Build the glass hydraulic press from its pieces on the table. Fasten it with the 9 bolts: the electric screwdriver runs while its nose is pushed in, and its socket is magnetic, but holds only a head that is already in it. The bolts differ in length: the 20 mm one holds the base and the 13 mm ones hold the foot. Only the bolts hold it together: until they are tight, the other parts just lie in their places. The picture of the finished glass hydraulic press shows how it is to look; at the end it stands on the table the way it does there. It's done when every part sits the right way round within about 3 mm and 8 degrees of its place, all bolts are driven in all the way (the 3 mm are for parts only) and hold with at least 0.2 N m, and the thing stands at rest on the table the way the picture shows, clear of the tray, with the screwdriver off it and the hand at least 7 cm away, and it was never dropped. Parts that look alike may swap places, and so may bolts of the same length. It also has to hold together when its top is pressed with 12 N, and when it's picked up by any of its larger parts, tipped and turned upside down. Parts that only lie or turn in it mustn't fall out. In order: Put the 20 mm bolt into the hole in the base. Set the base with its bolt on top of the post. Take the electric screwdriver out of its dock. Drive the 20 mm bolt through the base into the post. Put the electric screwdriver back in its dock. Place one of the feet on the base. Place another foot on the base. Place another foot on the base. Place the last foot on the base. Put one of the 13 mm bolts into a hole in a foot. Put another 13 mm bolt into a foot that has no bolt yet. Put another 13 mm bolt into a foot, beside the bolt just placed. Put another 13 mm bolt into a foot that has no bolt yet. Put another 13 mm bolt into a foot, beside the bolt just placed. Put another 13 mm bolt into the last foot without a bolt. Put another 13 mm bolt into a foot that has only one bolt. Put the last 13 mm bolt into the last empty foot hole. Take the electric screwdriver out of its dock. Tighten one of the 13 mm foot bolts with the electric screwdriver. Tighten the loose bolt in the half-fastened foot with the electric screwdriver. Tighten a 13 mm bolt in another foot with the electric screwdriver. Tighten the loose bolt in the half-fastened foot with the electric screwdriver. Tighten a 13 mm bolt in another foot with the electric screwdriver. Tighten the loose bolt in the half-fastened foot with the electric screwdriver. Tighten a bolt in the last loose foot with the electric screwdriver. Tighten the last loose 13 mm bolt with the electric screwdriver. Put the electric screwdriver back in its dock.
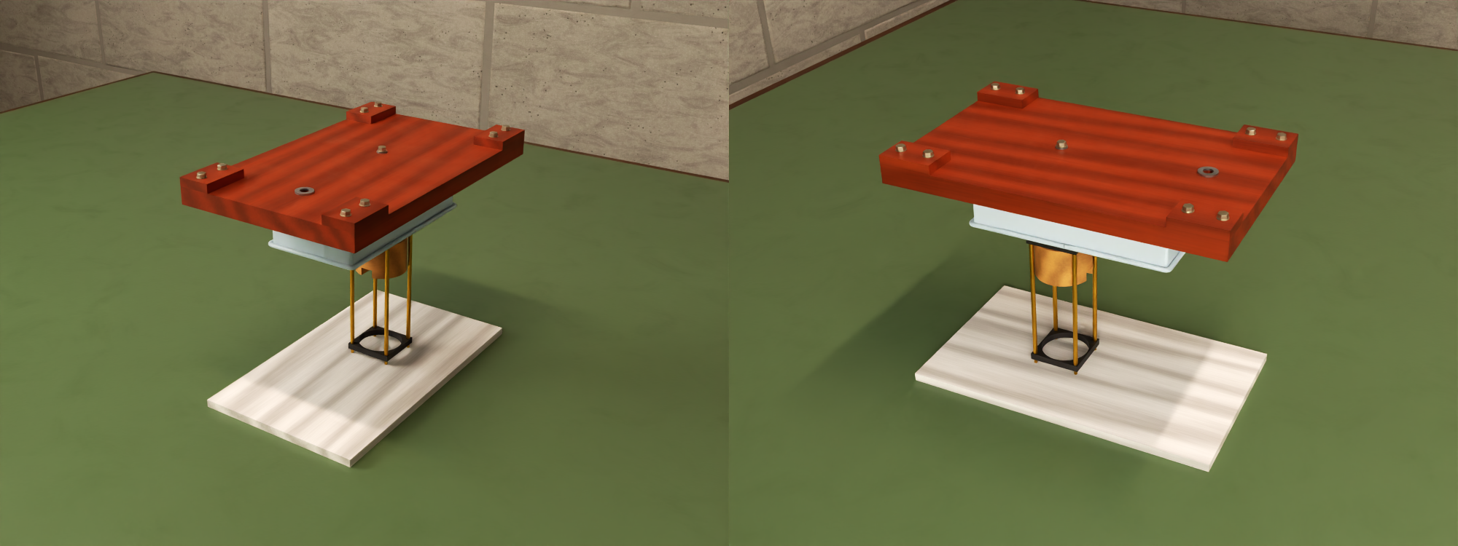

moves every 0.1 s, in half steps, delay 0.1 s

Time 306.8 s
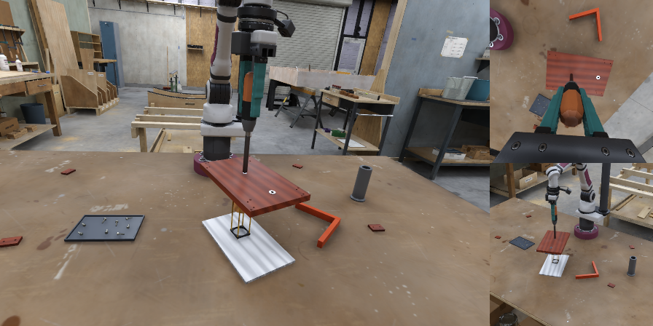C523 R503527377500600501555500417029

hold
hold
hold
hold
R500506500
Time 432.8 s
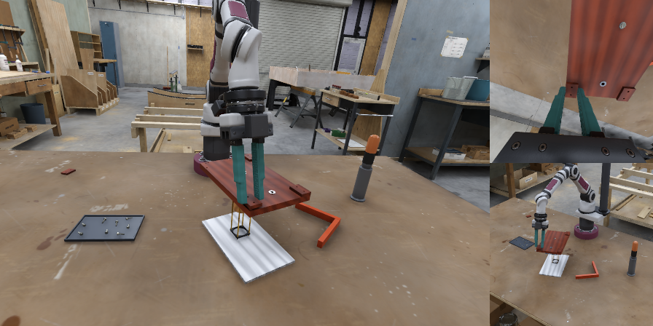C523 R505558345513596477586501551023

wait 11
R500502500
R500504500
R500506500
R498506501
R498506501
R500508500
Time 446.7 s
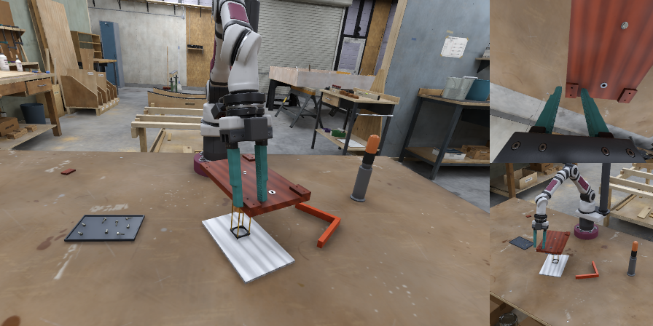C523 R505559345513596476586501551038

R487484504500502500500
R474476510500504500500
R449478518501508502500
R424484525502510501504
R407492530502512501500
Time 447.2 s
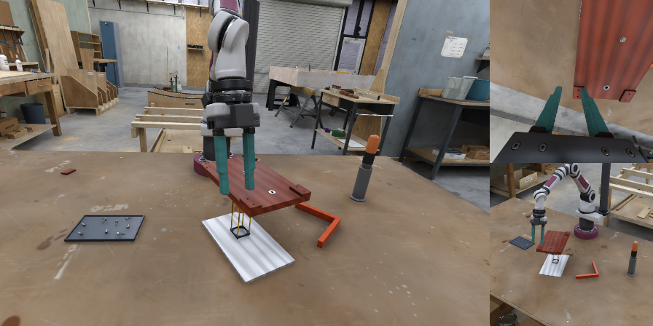C523 R497554347512596476588501547038

R398498535502514501500
R397504538502516501500
R396506542504516501500
R398510544505516503500
R399512547506516505500
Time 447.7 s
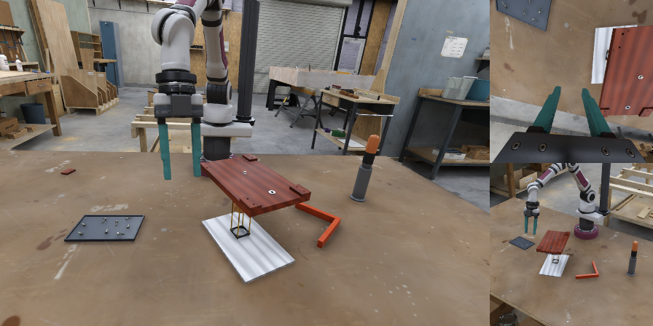C523 R471554357509597476593500536042

R400516549506516505500
R401518551507516502500
R403518551507516502500
R403518551507514504500
R403520553507514504500
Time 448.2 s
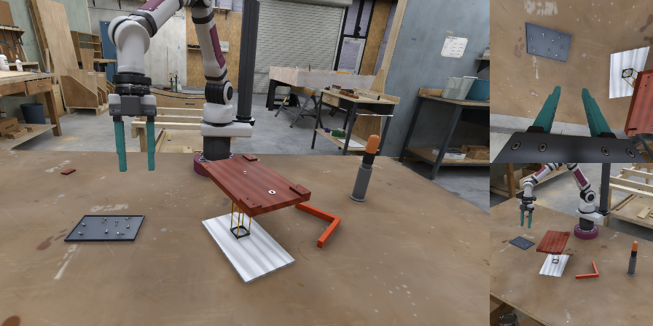C523 R445558370505598479597499522042

R404522554507514504500
R404526554507516502500
R406528556507514502500
R407528558507514504500
R407528560509514503500
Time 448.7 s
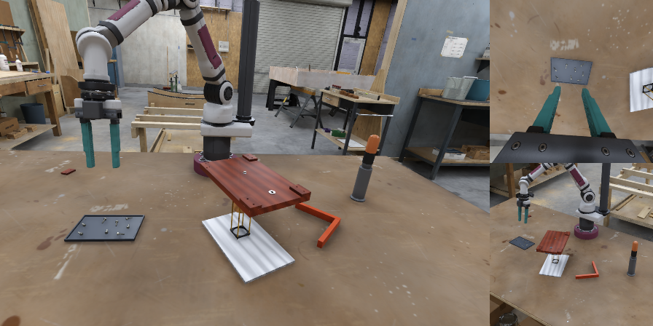C523 R421564384502599484599499510042

R410528563509512501500
R413528566509512501500
R413528566507512502500
R414532568507512502500
R417534569507510502500
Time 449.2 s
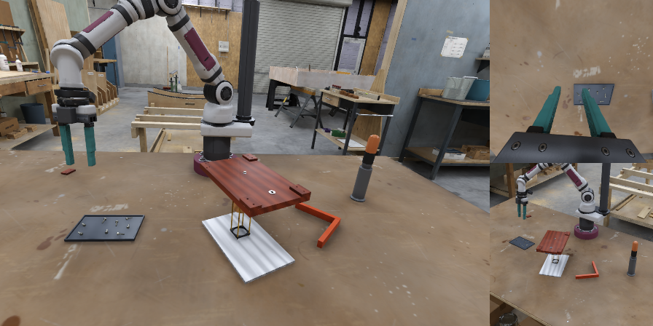C523 R398572400501599490600499499042

R420534573507510502500
R422534574507510502500
R425534577507510502500
R428534578507510502500
R430534580507508502500
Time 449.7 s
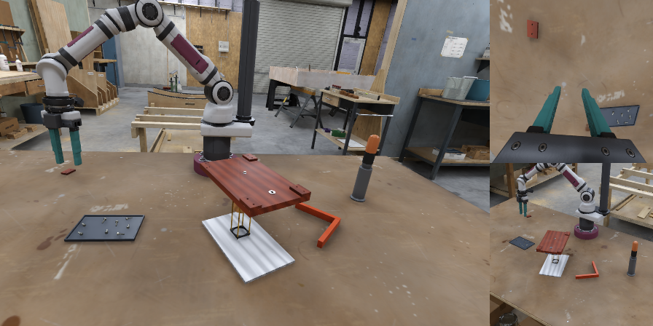C523 R378580419501600495599499490042

R434534579507508502500
R436536578504508501500
R440542577504506501500
R444548576505506503500
R457548563
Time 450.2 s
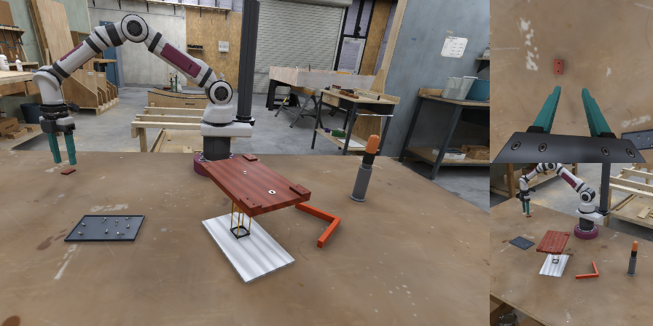C523 R362590439501600499599498484042

R470544547502504501500
R483534526
R493520511
R499510502
hold
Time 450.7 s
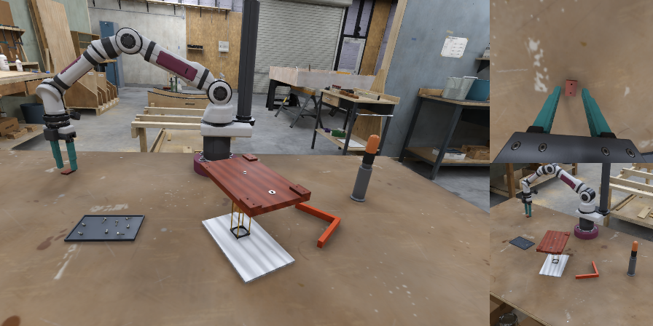C523 R356599448501600500598499481042

R500500500
hold
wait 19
R500504500
R501506502
R499508502
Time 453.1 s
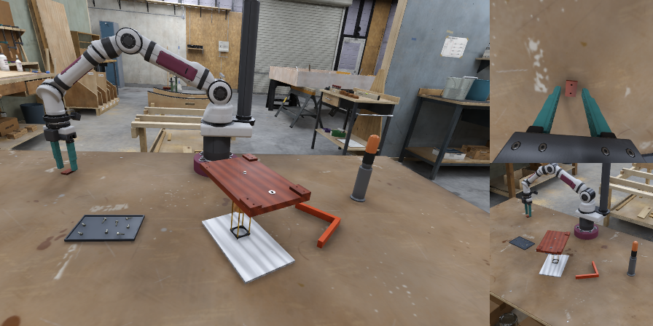C523 R356599448501600500598499481042

R498510501
R498510501
R500510500
hold
hold
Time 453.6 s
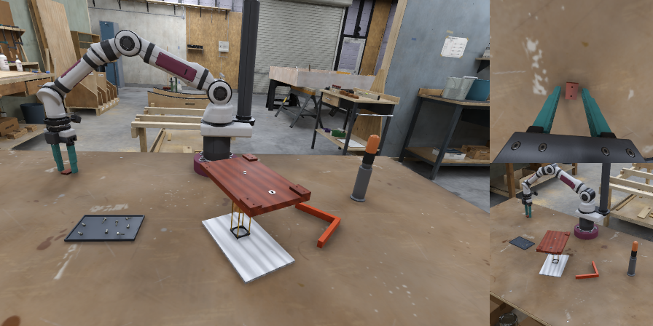C523 R356601448501600500598499481042

hold
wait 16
R500500500500500500494
hold
hold
R500500500500500500494
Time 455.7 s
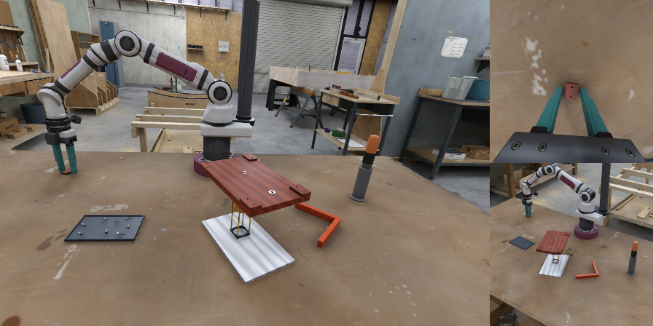C523 R356602448501600500598499481036

hold
R500500500500500500494
hold
R500500500500500500494
hold
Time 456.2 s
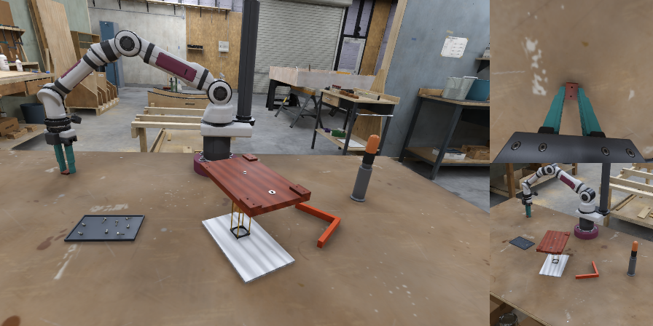C523 R356602448501600500598500481023

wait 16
R500496500
R500492500
R507482496
R515472489500498500500
R534464475500496500500
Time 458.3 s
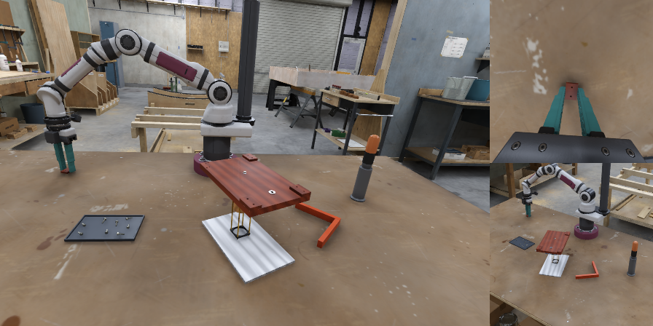C523 R356600448500600500598500481023

R551460461499494498500
R567458452501492498500
R578460447501490498500
R584462445499488498504
R584464445499488498500
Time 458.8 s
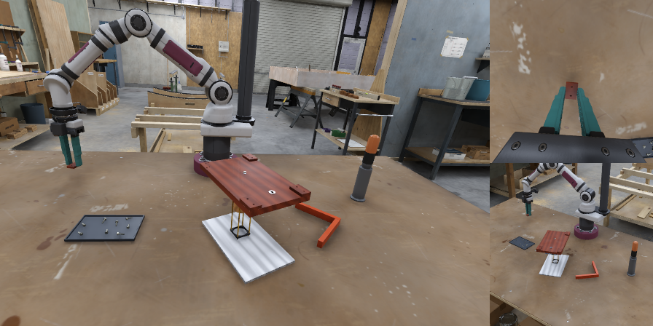C523 R370589438499600501599501487023

R586466447499488496500
R589466448499488496500
R594466451499488496500
R594466452499488498500
R595466456499486498500
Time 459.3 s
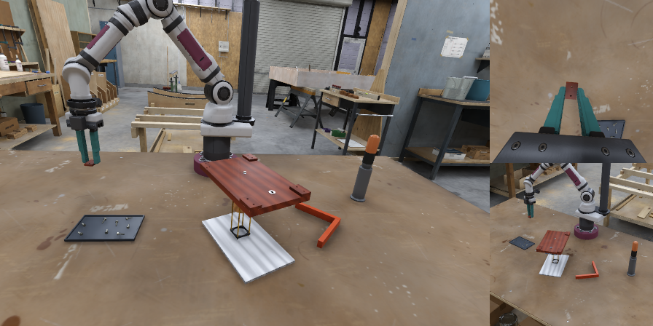C523 R393580424499600500600501498023

R596468458499486496500
R595468461501486496500
R593466461501484496500
R595466461499484496500
R597466462499484496500
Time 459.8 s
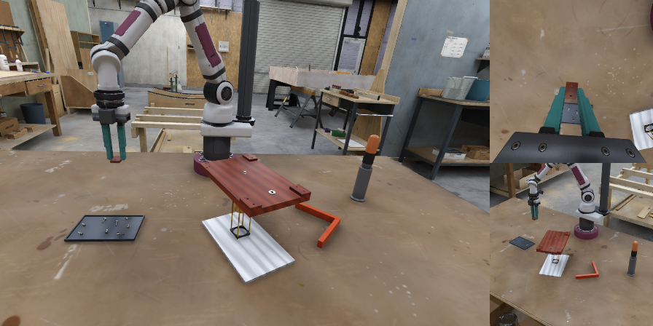C523 R417571414499600501599501511023

R595466463499482496500
R593464463499482496500
R593464461499482496500
R592464459499480498500
R593466457499480498500
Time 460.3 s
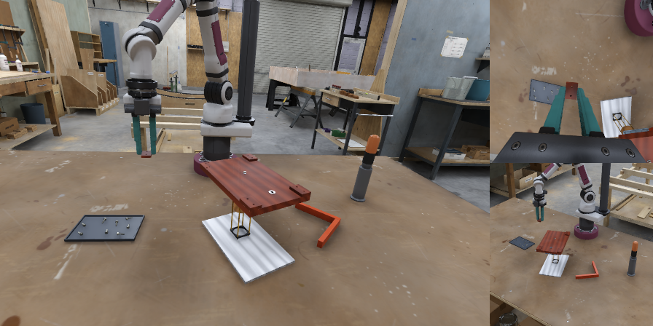C523 R442562404499600500597501526023

R595470454499482496500
R596474452499482496500
R596478452501482496500
R592486453501482496500
R585496455499484496500
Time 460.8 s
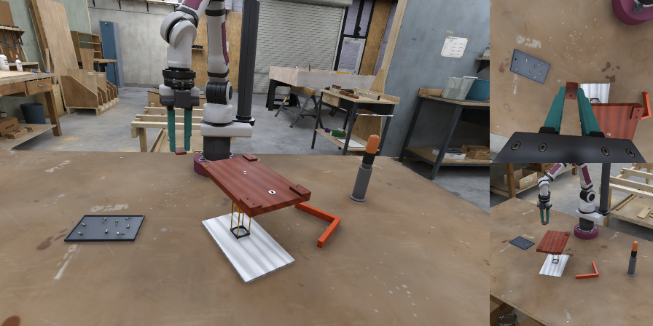C523 R466555393499600501591501542023

R567508465497488497500
R546516478497492497500
R526516488
R511514495
hold
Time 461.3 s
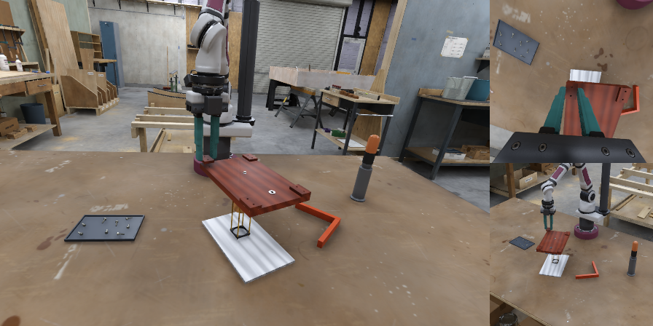C523 R481556386500600500586500550023

hold
hold
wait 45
R501502498498500499500
R501504498495500497500
R501504498493500496500
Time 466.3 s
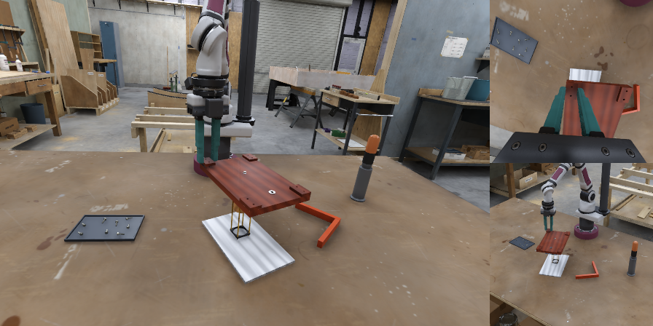C523 R481557385501600499586500550023

R501504498493498496500
hold
hold
hold
hold
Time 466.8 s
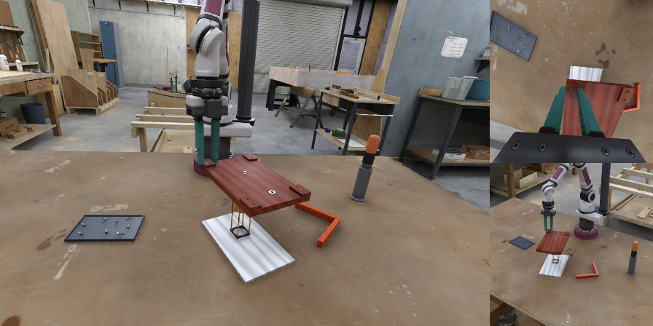C523 R481558385503600495586500551023

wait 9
R499502498
R499504498
R499506498
hold
R499506498
hold
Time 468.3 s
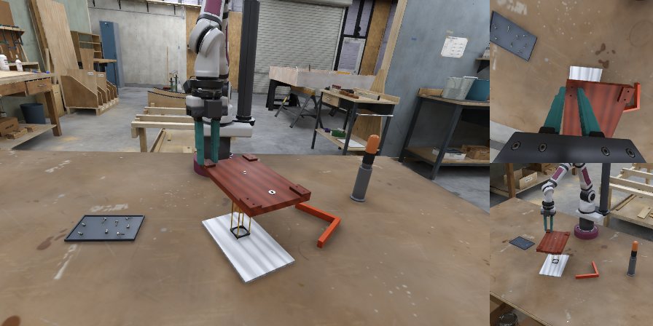C523 R481558385503600496586500551023

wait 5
R499508498
hold
hold
R501504498498500499500
R501504498
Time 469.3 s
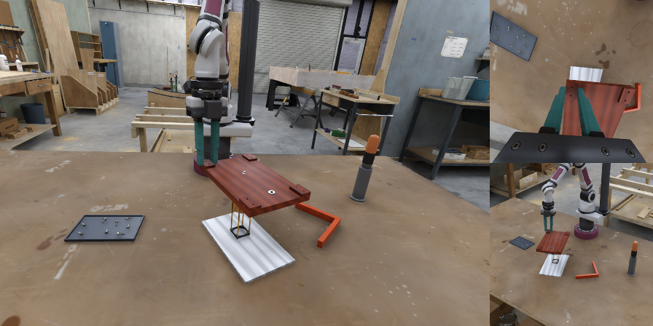C523 R481559385503600495586500551023

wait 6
R499506498
hold
hold
hold
R501508498
hold
R499506498
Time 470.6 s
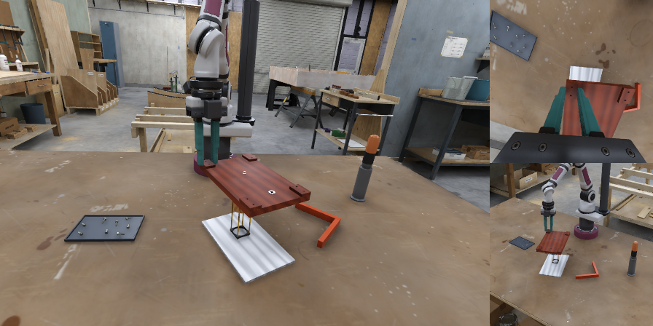C523 R481559385503600495586500551023

hold
hold
hold
R501508498
hold
hold
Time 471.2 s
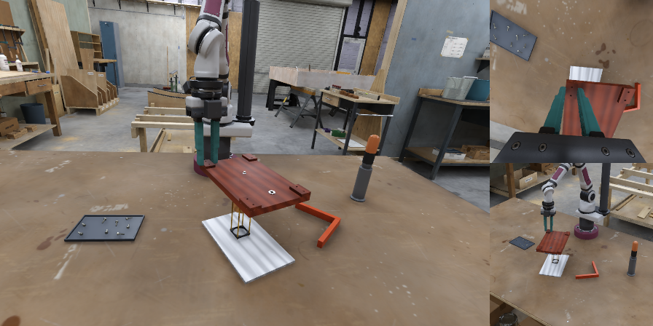C523 R481559385503600495586500551023

hold
hold
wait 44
R499506498
R500502500500500500515
hold
